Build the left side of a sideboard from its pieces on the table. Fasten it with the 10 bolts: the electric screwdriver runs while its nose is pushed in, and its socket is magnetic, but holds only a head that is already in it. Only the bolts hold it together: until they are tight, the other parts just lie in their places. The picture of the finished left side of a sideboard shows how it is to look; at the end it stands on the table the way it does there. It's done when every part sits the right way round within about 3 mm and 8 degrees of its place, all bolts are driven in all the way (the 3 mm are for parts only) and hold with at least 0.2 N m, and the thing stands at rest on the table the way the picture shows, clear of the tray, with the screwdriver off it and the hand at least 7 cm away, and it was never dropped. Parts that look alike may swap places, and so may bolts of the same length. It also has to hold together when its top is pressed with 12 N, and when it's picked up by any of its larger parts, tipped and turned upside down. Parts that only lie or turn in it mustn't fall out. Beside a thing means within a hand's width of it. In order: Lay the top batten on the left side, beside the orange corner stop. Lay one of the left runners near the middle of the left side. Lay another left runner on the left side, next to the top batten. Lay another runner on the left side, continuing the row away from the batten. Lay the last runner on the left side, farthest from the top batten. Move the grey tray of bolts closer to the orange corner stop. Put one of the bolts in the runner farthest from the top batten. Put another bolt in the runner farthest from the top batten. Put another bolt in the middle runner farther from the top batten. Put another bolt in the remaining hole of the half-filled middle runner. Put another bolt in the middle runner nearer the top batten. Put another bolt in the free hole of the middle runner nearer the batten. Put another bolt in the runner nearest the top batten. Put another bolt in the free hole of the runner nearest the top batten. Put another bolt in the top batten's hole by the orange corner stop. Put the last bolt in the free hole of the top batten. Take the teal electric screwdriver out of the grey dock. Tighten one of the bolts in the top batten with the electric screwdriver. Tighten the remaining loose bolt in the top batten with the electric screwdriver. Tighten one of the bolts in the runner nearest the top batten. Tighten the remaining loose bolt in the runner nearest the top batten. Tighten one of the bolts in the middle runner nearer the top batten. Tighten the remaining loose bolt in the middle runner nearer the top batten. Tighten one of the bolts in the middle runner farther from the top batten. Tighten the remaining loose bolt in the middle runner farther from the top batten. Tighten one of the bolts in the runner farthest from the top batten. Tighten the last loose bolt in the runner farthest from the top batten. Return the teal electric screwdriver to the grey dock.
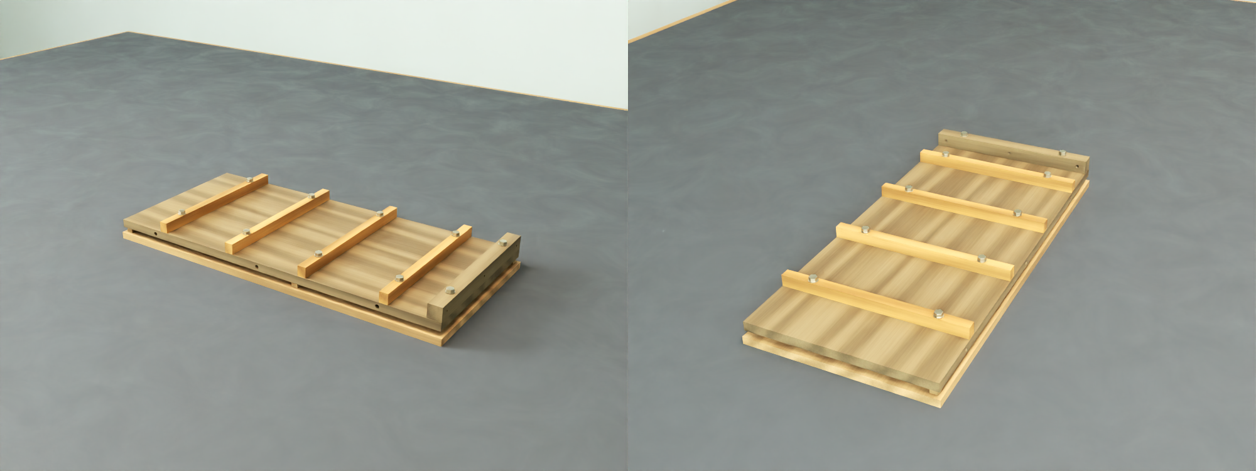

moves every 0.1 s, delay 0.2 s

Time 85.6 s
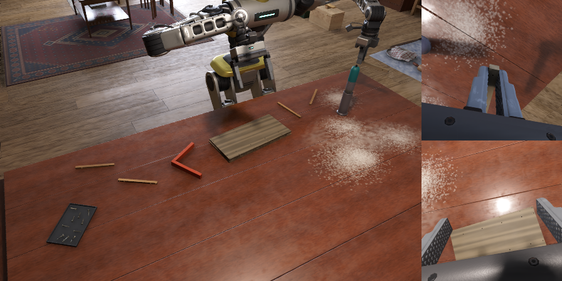C540 R536648498526582449411500455110e452621523 L665679595500600500569500572011e663619668

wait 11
B500500502
R503500500 L500500502500499500500e499502502 B498500507
R507500500500498500500 L501500507500498500500 B496500516
R512499500500497500500 L502500513500497500500 B493500525
R515499501500496500500 L502500516500497500500 B491500534
R516500501500496500500 L502500517500496500500 B489500542
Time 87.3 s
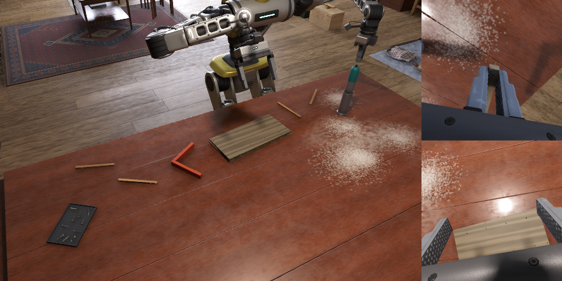C540 R541648499529582451413500450110e455622521 L666679602500600500565500576011e660619672

R516500501500496500500 L501500517500496500500e489492514 B487499549
R515500502500497500500 L500500516500496500500 B485499556
R513500503499497500500 L500499515500497500500 B483499563
R512501504500497500500 L499500514500497500500 B482499568
R512500504500497500500 L498500512500497500500 B481499573
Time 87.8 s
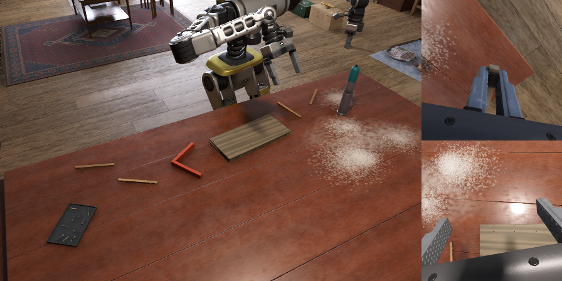C540 R567647508540582459428500431110e476621510 L662679640500600500544500590011e640614703

R510500504500497500500 L497500511 B480498576
R508500504 L498500509500498500500 B479498579
R505499503500499499500 L498500506 B479498581
R504499503500499499500 L498500505500499500500 B479499582
R503500502500499500500 L498500503 B479499582
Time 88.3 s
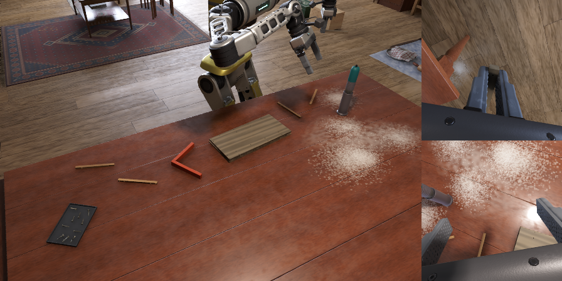C540 R596648532551582474455500411110e508621505 L643679687500600500513500599011e601610737

B479499581
R499500499 L500499499 B479498578
R497500497 L502499497 B480498575
R496500496500501500500 L503500496501501500500 B481499571
R496500495500502500500 L505500495 B483499566
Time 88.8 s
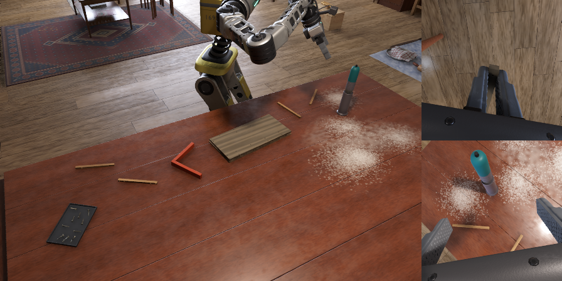C540 R613647562556582491484500401110e539621510 L610679724500600500482501598011e554609759

R496500493500502500500 L507500494500502500500 B484499560
R495500490500502500500 L508500493500503500500 B486499554
R494500489500503500500 L509500492500503500500 B488500547
R494500489500503500500 L511500492500503500500 B490500539
R494500488500503500500 L513500491500503500500 B492500530
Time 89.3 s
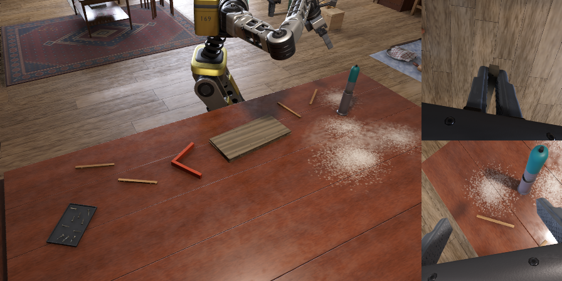C540 R617647583557582502504500400110e557621518 L583679741500600500463500593011e519611766

R493500485500504500500 L513500490500503500500 B494500521
R493501484500504500500 L514500490500504500500 B497500513
R493501485500504500500 L515500490500504500500 B497500505
R494500486500504500500 L514500491500504500500 B488500500
R494500489500503500500 L510500493500503500500 B472500499
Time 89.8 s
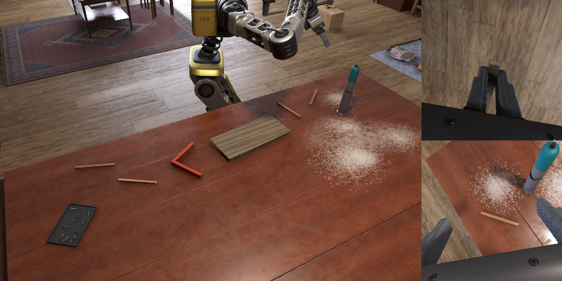C540 R615648586557582503506500400110e559621519 L577679743500600500461500592011e510616769

R494498494 L503499496 B457500500
R495498498 L500499498 B451500500
B453500500
L501500500 B463500500
B479500500
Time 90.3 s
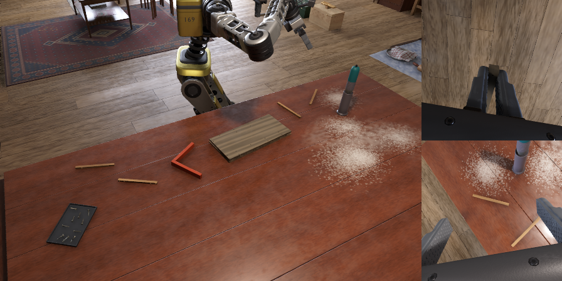C540 R594647581557582501502500400110e538621516 L563679740500600500464500593011e500620769

R502501500 B494500499
R503502498500501501500 L504501498500501501500 B502500495
R500501496 L505501497 B502500490
R496499494500502500500 L505500496500502500500 B501500485
R494499493500502499500 L506499495 B500500481
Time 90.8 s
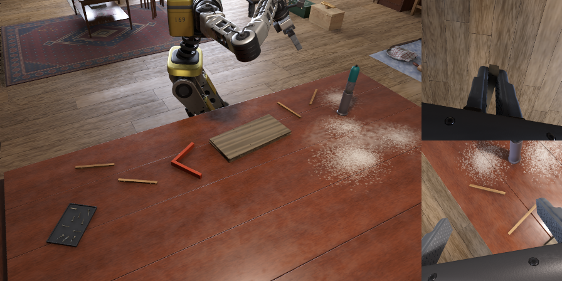C540 R586648579557582500501500400110e527622516 L557679738500600500466500594011e490620769

R495500492500502500500 L508500494500502500500 B499500476
R496501492500502500500 L508500493500502500500 B499500470
R494500492500503500500 L507500493500503499500 B500500465
R494500492 L507500493 B500500461
R495500493500502500500 L507500493500502500500 B500500457
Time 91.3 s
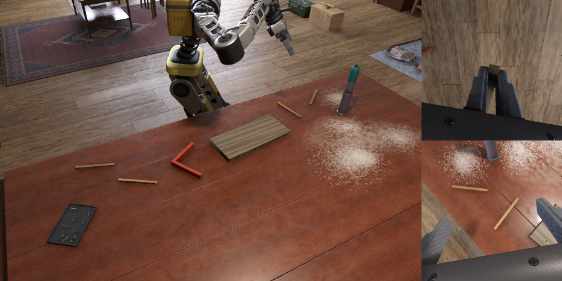C540 R577647566557582493488500401110e512622511 L569679728500600500478500598011e506623767

R494500494500502500500 L505499494500502500500 B500500453
R494500494500502500500 L505500494500502500500 B500500448
R494500494500502500500 L505500493500502500500 B500500444
R494500494500502500500 L505500492500502500500 B500500440
R494500494500502500500 L504500493500502500500 B500500437
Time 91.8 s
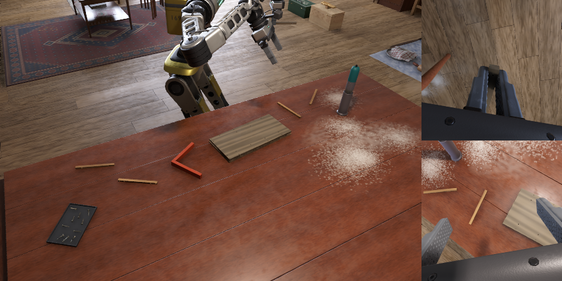C540 R559647547554582481467500406110e486622507 L586679707500600499500501600011e532626759

R494500496500502500500 L503500493500502500500 B500500434
R494500497 L503500494 B500500430
R495500497500501500500 L503500494500502499500 B500500427
R495500497500502500500 L502500494 B500500425
R495501498 L501500494500501500500 B500500423
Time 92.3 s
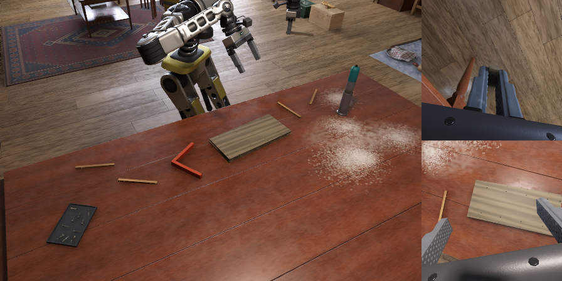C540 R531647529547582467442500419110e449622511 L601679675500600500528501596011e563629741

R495500498500501500500 L501500495500501500500 B500500420
R495500499500501500500 L501500495 B500500418
R496500499 L500500495500501500500 B500500417
R497500499500501500500 L500500496500501500500 B500500415
R497500500 L500500497500501500500 B500500414
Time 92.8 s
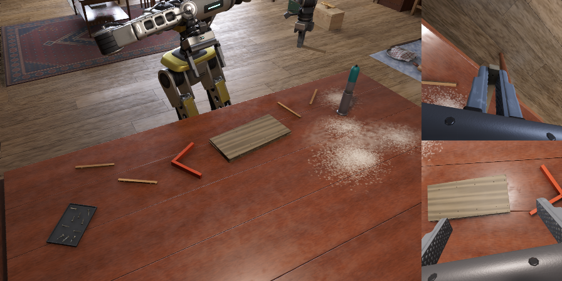C540 R489647518532582452417500444110e403622532 L606679630500600500560500580011e596631701

R497500501 B500500414
L499500499 B500500413
R499500500500501500500 B500500413
L499500499 B500500413
L500499500 B500500414
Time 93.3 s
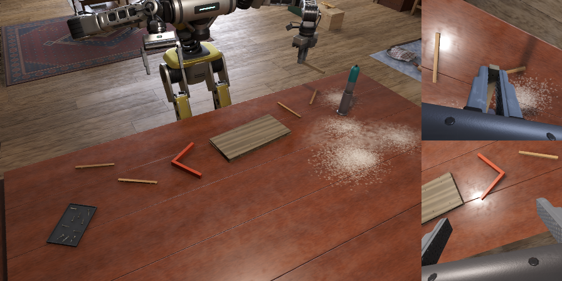C540 R453647521517582445404500471110e378622557 L598679593500600500581500559011e609631668

B500500415
R501500500 L501500501 B500500416
R502500499 L501500501 B500500417
R502500499501499500500 L501500502 B500500418
R502500499 L502500502 B500500420
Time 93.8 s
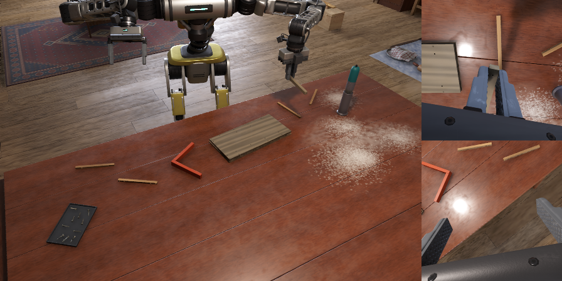C540 R417647536498582442400500504110e357622594 L577679558500600500595500530011e611631626

R502500498500499500500 L503500503500499500500 B500500423
R503500497 L503500503 B500500425
R504500497500499500500 L503500503500499500500 B500500428
R503500496500499500500 L504500503500499500500 B500500431
R503500496500499500500 L505500503500498500500 B500500434
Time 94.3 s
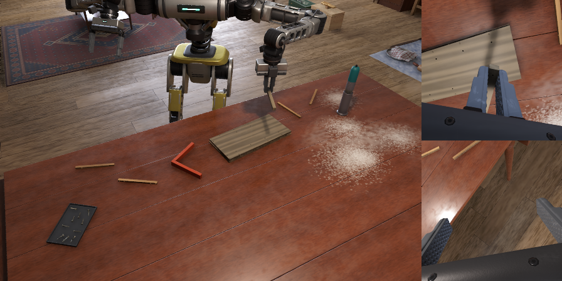C540 R389648560481582446406501534110e349622638 L549679533500600500600500499011e600630583

R504500496500498500500 L505500503 B500500437
R504500495 L506500503499499500500 B500500441
R504500494500499500500 L507500503499499500500 B500500445
R504500494500498500500 L507500503500498500500 B500500449
R504500493 L507500503500498500500 B500500453
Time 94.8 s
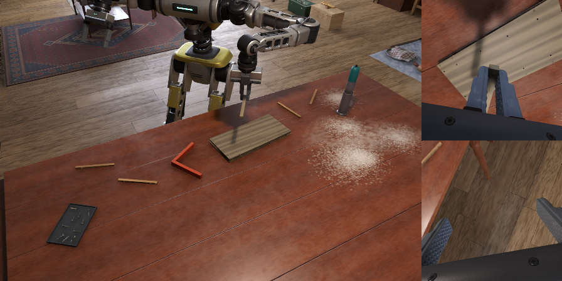C540 R375648581470582451415501552110e352622664 L526679521500600499598500479011e587628560

R503500493500498500500 L508500503500498500500 B500500458
R503500493500498500500 L509500503500498500500 B500500462
R504500492500498500500 L509500503500498500500 B500500467
R504500492500498500500 L508500502500498500500 B500500471
R503500492500498501500 L509500502500498500500 B500500476
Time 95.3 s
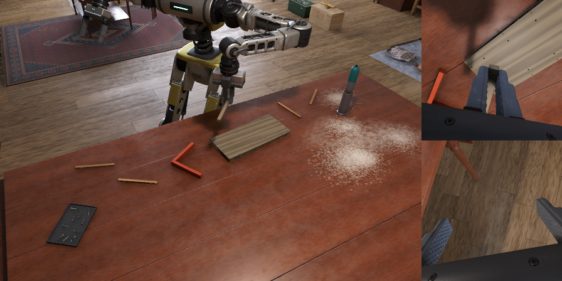C540 R370648593465582455421501561110e356622678 L513679517500600499595500468011e578626550

R503500492500498501500 L509500502500498500500 B500500481
R504500491500498500500 L510500502500498500500 B500500487
R504500491500498500500 L510500502500497500500 B500500492
R503500491500497500500e498497492 L510500502 B501500496
R503500492 L509500503501498500500e506496508 B509500499
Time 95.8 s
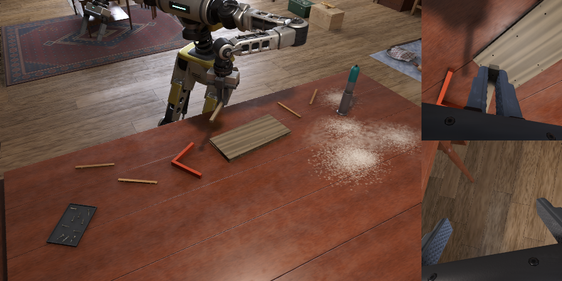C540 R368648596463582456423500564110e358622683 L509679516500600499594500465011e574623546

R503500493500498500500e499498494 L507500502501498500500 B523500500
R501501494 L503501500 B538500500
R499500495 L501500498 B547500500
B546500500
B536500500
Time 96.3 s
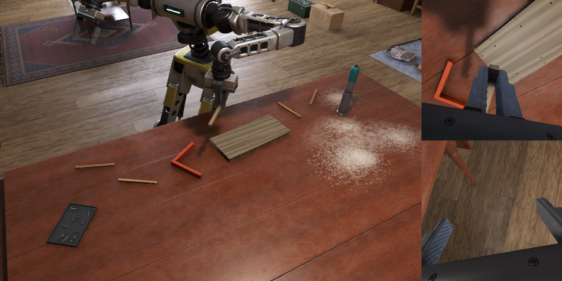C540 R361647582464582455421500562110e348621669 L503679506500600500595500467011e567621538

B520500500
L502499502 B506500503
R502498499500499500500 L505499502499499501500 B500500509
R504499494500498500500 L509499503499498501500 B502500518
R505500488500497500500 L512500503500497500500 B507500527
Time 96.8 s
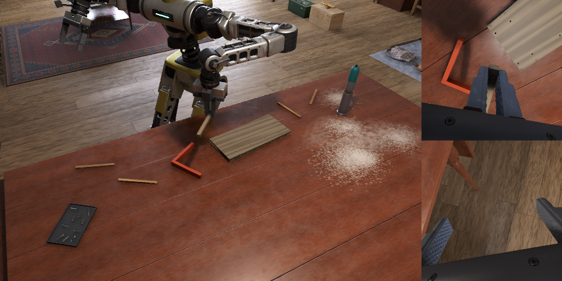C540 R354648573465582455421500561110e341621660 L498679498500600500595500468011e561621530

R506501485500496500500 L514501504500496500500 B510500536
R507500485500496500500 L516501505500496500500 B513500544
R508500486500496500500 L516500507500496500500 B515501551
R508500487500496500500 L514500507501496500500 B516501558
R508500488500497500500 L513500507501497500500 B517501565
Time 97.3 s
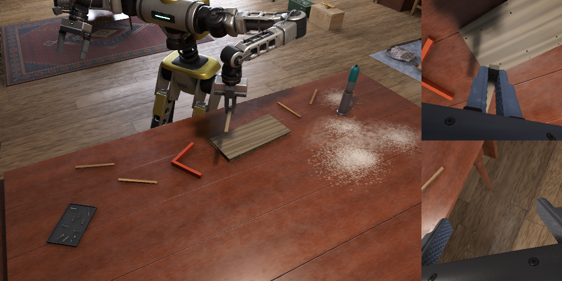C540 R364647546476582448410500543110e334621628 L520679503500600499599500490011e574614550

R508500491500497500500 L511500507500497500500 B519501570
R508500492500497500500 L509500507 B520501574
R507500493 L507500506500498500500 B521502577
R506500495499498500500 L506500505500498500500 B522502580
R505500496 L505500505500498500500 B522502582
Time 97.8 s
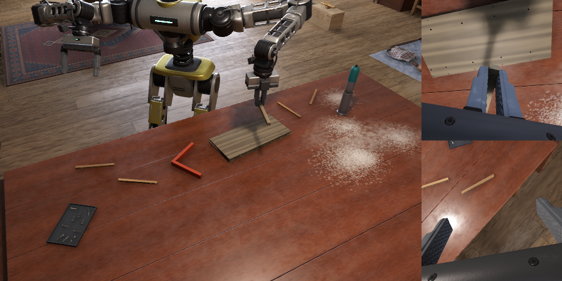C540 R387648508493582443401500512110e333621578 L548679517500600500598500522011e583610579

R503500498500499500500 L503500504e500501505 B522501582
R502499500 B522501581
L500500500 B521502580
R499501500 L500500498 B520502577
R497500501500501500500 L499500497 B520502573
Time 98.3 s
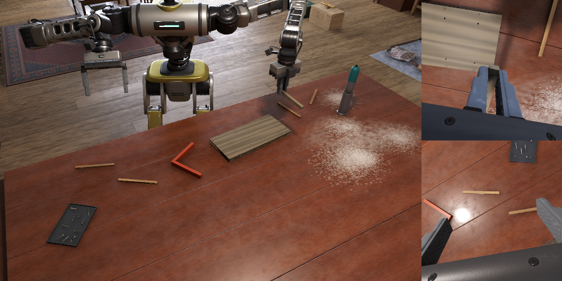C540 R420648478512582444402500479110e347621528 L570679538500600500586501552011e583610608

R494499502 L498500495500501500500 B519501569
R492500502500502500500 L497500493500502499500 B517501563
R491500502500502500500 L497500491500503500500 B515501557
R489500502500503500500 L497500489500503500500 B513501550
R488500501500503500500 L497500487500503500500 B511500543
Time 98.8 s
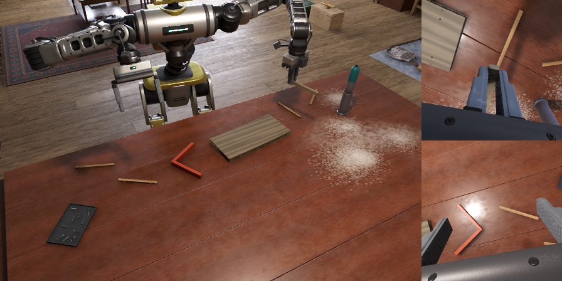C540 R449648463524582448409500458110e366621495 L582679556500600500572500570011e579611627

R487500501500503500500 L497499486500503500500 B509500534
R485500501500504500500 L497499485500503500500 B507500525
R484500501500504500500 L498500484500504500500 B505500516
R483500501500504500500 L497500484500504500500 B502500508
R484500501500504500500 L497500484500504500500
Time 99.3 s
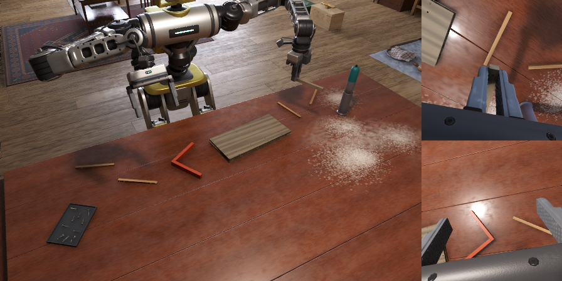C540 R458648459527582450412500453110e373621483 L585679558500600500568501573011e580616630

R487500501500503500500 L497500487500503499500
R492500501500502500500 L498500491500502500500
R496500500 L499500495500501500500
R498500500 L500500498
hold
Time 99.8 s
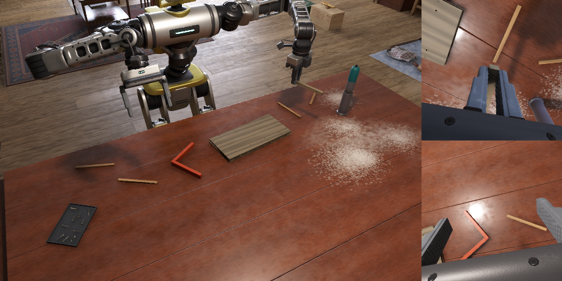C540 R452648459525582448410500457110e369622486 L584679553500600500571500570011e584620625

hold
hold
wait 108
R503501501500496501500 L496500497500500501500
R506503502500490503500 L490500493499501503500
R513506503501481506500 L481500487499502505500
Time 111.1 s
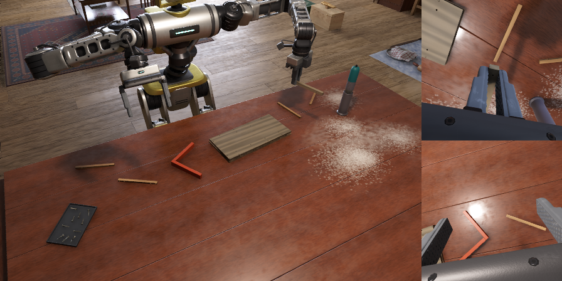C540 R452648459525582449410500457110e369622487 L584679552500600500571500570011e584620624

R518509505501472508500 L473499482498502507500
R524512507500465509500 L465499477498503510500
R526513508499461509460 L460499473497503512500
R528513509498458508460 L458499470497503512500
R528512509498457506460 L456499469497503512500
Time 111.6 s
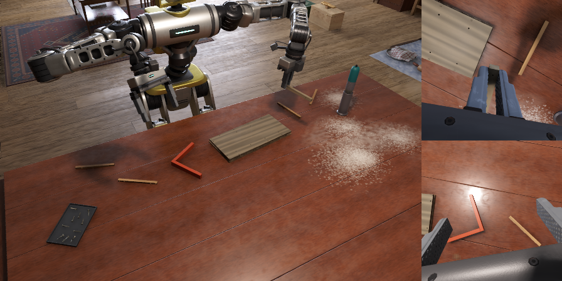C540 R463653462536587466447489416099e373624483 L568679541485599497573514567011e588627614

R527512509496457504460e514504491 L455498469497503512500
R526512509495457501470 L456497470496503512500
R525511509494457499500 L457497471496503512500
R525512509494457497500 L458497470496503512500
R525512509493457494500 L458497470496503512500
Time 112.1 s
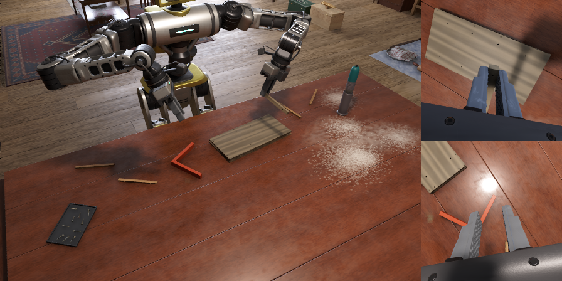C540 R476659467547588491517482403029e379626479 L546678527465593493572532562011e590636599

R525512509492458492500 L458496472496503512500e495515467
R525510509491459490500e518513493 L458496472496503512500
R525510509491459488500 L459496471495503512500
R525510509490460485500 L459496470495502511500
R525511509490461483500 L459495470495502511500
